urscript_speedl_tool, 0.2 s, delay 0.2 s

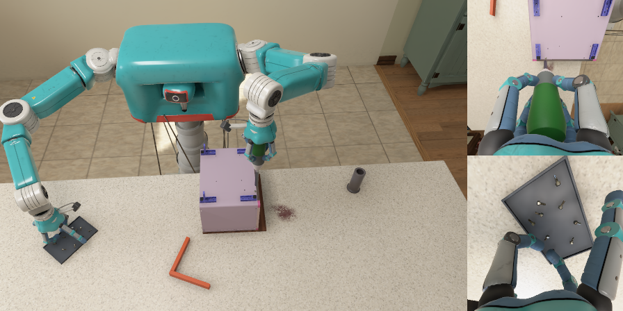R -576 1061 574, 1 100 0, -34 0 -94, 9, tips 0 -11 111, 96 0 109, 0 11 111, -96 0 109. L 63 738 641, 0 100 1, -74 0 68, 29, tips 0 23 122, 21 0 123, 0 -19 122, -21 0 122. Base. Camera 1088, -1 76 65, 100 1 0

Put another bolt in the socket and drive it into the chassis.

speedl(in_tool([0.001, -0.002, 0.037, 0.01, 0.00, 0.01]), a=5) # right
rq_move(237) # right
set_thumb([0.000, 0.000, 0.000]) # right
set_index([0.000, 0.000, 0.000]) # right
set_middle([0.000, 0.000, 0.000]) # right
set_ring([0.000, 0.000, 0.000]) # right
speedl(in_tool([0.000, 0.000, 0.000, 0.00, 0.00, 0.00]), a=5) # left
rq_move(226) # left
set_thumb([0.000, 0.000, 0.000]) # left
set_index([0.000, 0.000, 0.000]) # left
set_middle([0.000, 0.000, 0.000]) # left
set_ring([0.000, 0.000, 0.000]) # left
set_base([0.000, 0.000, 0.00])
